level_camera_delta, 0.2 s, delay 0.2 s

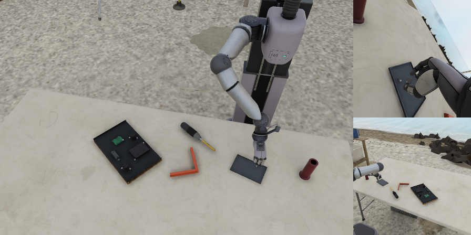R 359 1078 664, 0 100 0, -4 0 -100, 2, tips 14 28 91, 15 50 92, 5 37 62, -8 34 56. Base. Camera 1125, -1 76 65, 100 1 0

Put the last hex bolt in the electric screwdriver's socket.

R503539497511497499500t500500499i500500500m500500500r500500500
